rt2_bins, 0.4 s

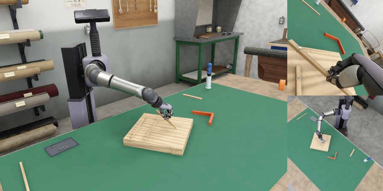R 545 -407 80, 4 11 -99, 90 43 8, 0, tips 13 32 105, 20 43 105, 5 45 105, -9 35 51. Base. Camera 576 -1525 654, -13 92 -37, 99 12 -4

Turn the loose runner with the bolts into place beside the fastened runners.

0 127 108 129 128 129 81 255 128 128 128 128 128 128 128 128 128 128 128 128 128 128 128
